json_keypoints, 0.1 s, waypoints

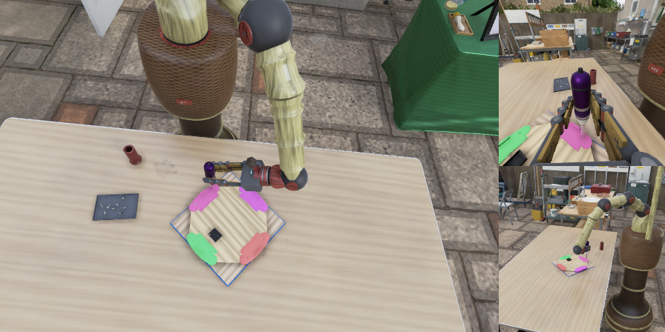R 502 148 165, -10 -93 -36, -99 10 1, 34. Base. Camera 858 241 959, -45 4 -89, -7 99 8
{"arm": {"points": [513.7, 259.9, 208.0, 528.3, 145.6, 165.1, 474.9, 151.2, 165.6]}, "base": [0.0, 0.0, 0.000]}

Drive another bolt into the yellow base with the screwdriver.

{"arm": {"points": [512.9, 260.9, 206.9, 521.2, 147.6, 163.4, 481.0, 151.5, 164.2]}, "base": [0.0, -0.7, 0.000]}
